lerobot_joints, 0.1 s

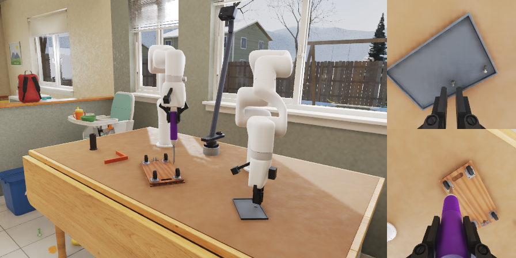R joints 48 24 2 75 -2 79 23, 458 121 295, 3 2 -100, 44 -90 0, 31. L joints -29 10 1 137 0 33 -107, 438 529 51, 0 0 -100, -98 -19 0, 12. Camera 1306 929 500, -76 -62 -21, -64 77 2
{"right_j1.pos": 47.5, "right_j2.pos": 23.6, "right_j3.pos": 1.8, "right_j4.pos": 75.3, "right_j5.pos": -1.5, "right_j6.pos": 78.8, "right_j7.pos": 23.1, "right_grip.pos": 35, "left_j1.pos": -28.9, "left_j2.pos": 10.3, "left_j3.pos": 1.1, "left_j4.pos": 137.5, "left_j5.pos": 0.1, "left_j6.pos": 32.6, "left_j7.pos": -106.7, "left_grip.pos": 13}

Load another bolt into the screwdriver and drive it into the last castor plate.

{"right_j1.pos": 47.5, "right_j2.pos": 21.1, "right_j3.pos": 1.8, "right_j4.pos": 81.9, "right_j5.pos": -1.4, "right_j6.pos": 76.6, "right_j7.pos": 24.2, "right_grip.pos": 0, "left_j1.pos": -28.8, "left_j2.pos": 10.3, "left_j3.pos": 1.1, "left_j4.pos": 137.8, "left_j5.pos": 0.0, "left_j6.pos": 32.0, "left_j7.pos": -106.5, "left_grip.pos": 13}
